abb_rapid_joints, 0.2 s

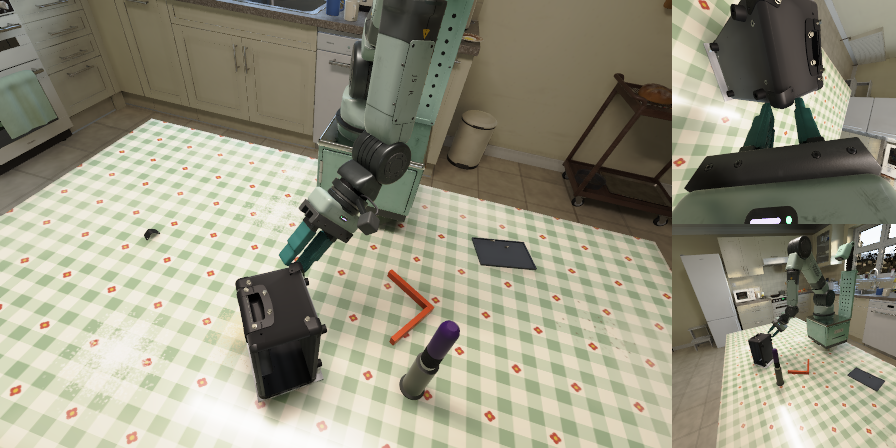R joints -16 31 -3 141 -125 40 -86, 425 -55 203, 59 -42 -69, 43 -56 71, 31. Camera 764 76 651, -70 -14 -70, -28 95 9
MoveAbsJ [-16.0,31.3,-3.0,140.9,-124.9,40.4,-85.7], vmax, fine, tool0;
g_MoveTo 31.1;

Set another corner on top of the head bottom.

MoveAbsJ [-15.7,31.1,-3.0,140.8,-125.0,39.8,-85.8], vmax, fine, tool0;
g_MoveTo 27.4;
